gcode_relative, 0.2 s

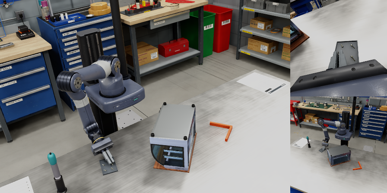R 401 -225 19, 86 2 -51, 3 -100 0, 6. Base. Camera 1556 -665 1088, -75 44 -50, 55 83 -9

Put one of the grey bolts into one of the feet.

G91 G1 X0.3 Y4.2 Z14.1 A-0.9 B-0.5 C2.5 S0.3
